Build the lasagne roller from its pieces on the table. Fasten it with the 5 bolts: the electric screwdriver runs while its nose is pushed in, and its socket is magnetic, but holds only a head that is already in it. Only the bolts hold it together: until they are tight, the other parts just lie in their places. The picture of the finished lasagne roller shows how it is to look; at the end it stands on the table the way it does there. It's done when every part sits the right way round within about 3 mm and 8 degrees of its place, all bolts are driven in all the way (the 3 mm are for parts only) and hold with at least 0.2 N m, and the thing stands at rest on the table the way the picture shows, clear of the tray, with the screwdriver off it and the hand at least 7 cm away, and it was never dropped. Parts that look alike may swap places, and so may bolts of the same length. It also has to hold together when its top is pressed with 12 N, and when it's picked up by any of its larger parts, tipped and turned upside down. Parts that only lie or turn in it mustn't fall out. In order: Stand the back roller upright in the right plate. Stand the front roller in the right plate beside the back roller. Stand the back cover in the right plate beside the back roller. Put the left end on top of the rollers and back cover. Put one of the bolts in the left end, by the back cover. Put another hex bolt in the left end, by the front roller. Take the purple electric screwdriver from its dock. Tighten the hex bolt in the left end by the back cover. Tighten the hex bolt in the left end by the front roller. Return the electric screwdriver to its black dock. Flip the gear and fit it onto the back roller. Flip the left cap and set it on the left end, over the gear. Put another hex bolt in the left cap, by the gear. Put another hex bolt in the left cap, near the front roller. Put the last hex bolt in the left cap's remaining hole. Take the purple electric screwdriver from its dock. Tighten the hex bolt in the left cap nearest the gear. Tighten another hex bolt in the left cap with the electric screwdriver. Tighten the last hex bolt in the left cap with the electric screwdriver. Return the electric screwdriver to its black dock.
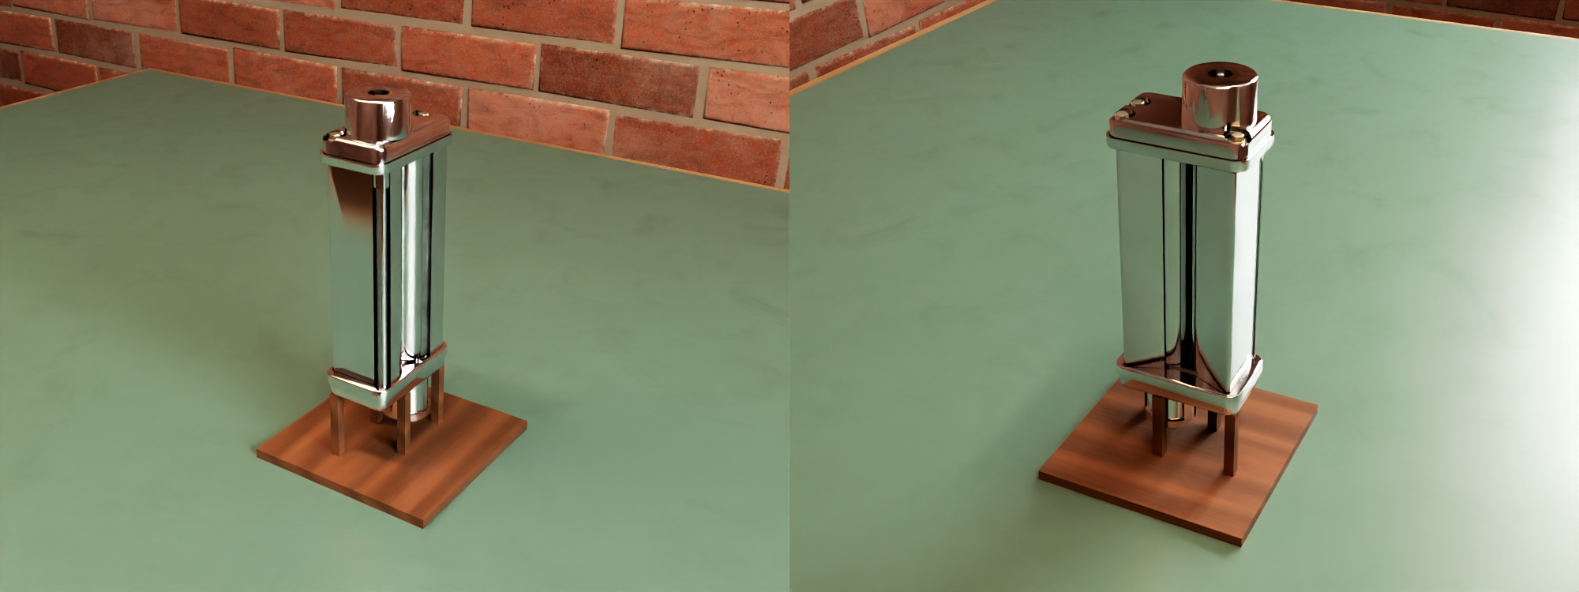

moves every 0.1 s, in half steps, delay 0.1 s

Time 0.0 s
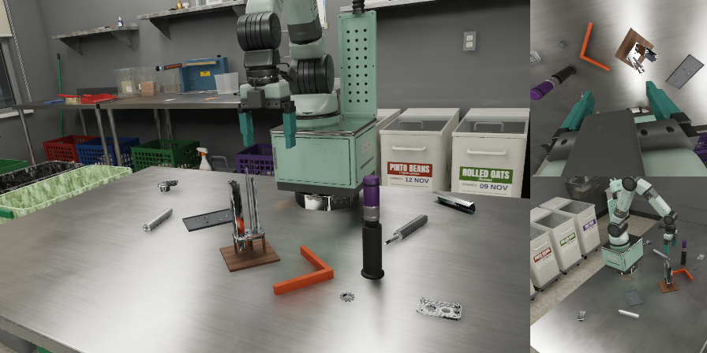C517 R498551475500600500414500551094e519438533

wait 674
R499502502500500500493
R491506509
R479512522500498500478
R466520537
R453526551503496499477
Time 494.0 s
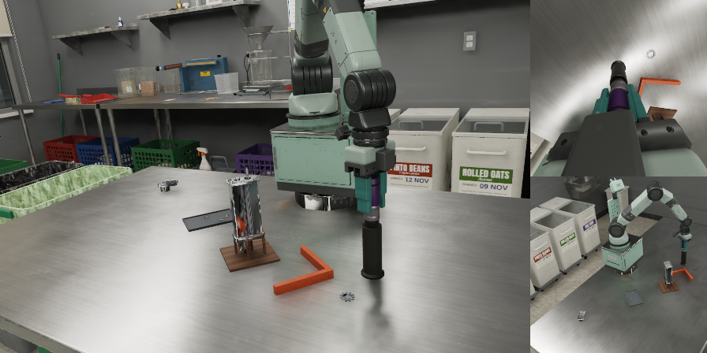C517 R546582448500600500420500440032e531461499

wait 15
R500504500500500500514
hold
hold
R500500500
hold
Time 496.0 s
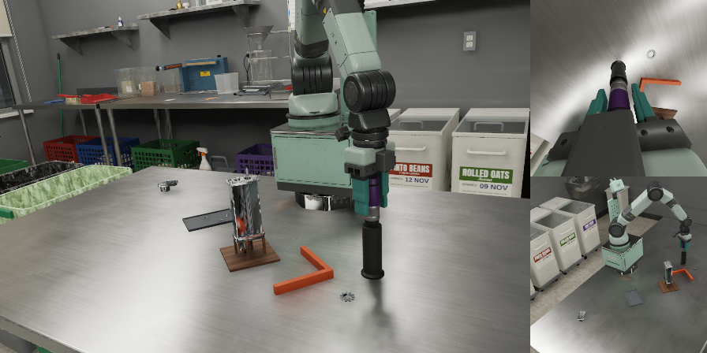C517 R546582448500600500420500440046e531461499

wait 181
R500498500
R500486500
R498472499
R499450497
R502428496
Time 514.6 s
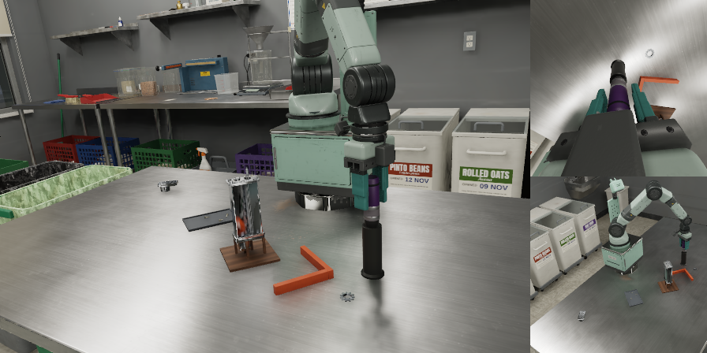C517 R546578448500600500420500440046e530459500

R501418498
R499418502
R499428502501498503500
R498446499504496506503
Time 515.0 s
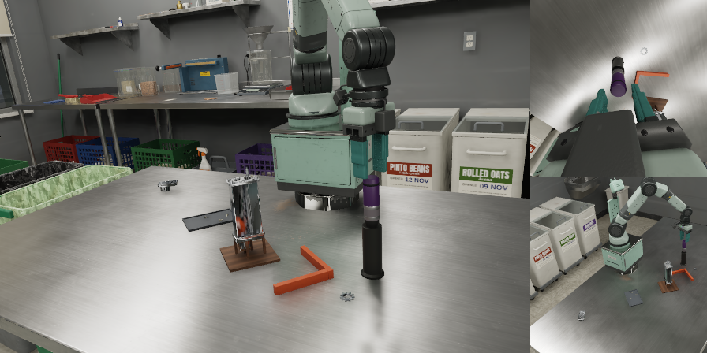C517 R546561448500600499420500440046e529452508

R494466493508494512500
R490482487513490519495
R487496481520482529500
R483502475525476537500
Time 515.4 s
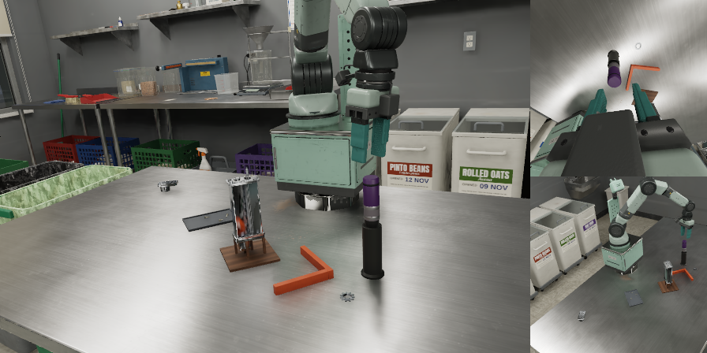C517 R545555446490599506424496435043e532451509

R479504469529472543500
R478502466530472546500
R477504468531472549500
R479508469530472546500
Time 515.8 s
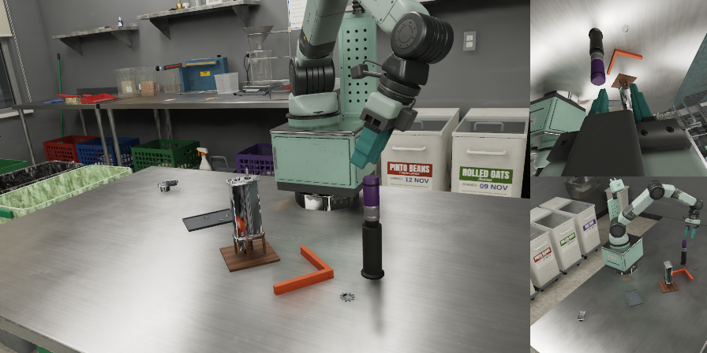C517 R540555440458588521441490420041e541463498

R482526472525474542500
R484548473522476538500
R486572476520480533500
R489588480516484527500
